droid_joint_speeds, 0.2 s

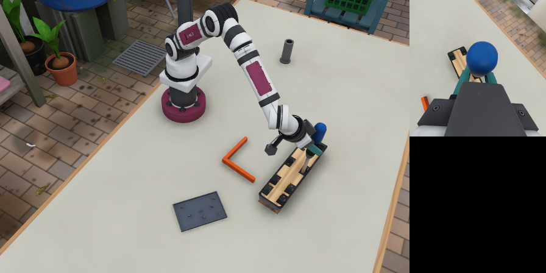R joints 27 40 85 31 65 -122, 513 -91 938, 41 48 -77, 76 -65 0, 29. Camera 539 -804 1764, -31 55 -78, 87 49 1

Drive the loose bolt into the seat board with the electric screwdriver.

[0.00, 0.02, 0.01, 0.02, -0.02, -0.02, 1.00]
